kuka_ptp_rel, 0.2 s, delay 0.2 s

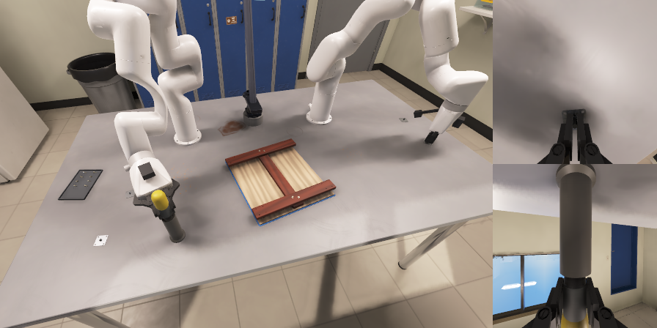R joints 27 7 -48 151 131 62 22, 546 -385 144, 91 33 -25, -35 94 0, 29. L joints -23 26 -30 124 23 36 148, 352 718 28, 0 0 -100, -59 80 0, 6. Camera 940 -231 658, -69 14 -71, 22 98 -2

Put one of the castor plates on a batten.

R: PTP_REL {A1 -0.01, A2 0.16, A3 0.05, A4 0.02, A5 0.11, A6 0.15, A7 -0.04}
R: GRIP(0.0)
L: GRIP(0.5)
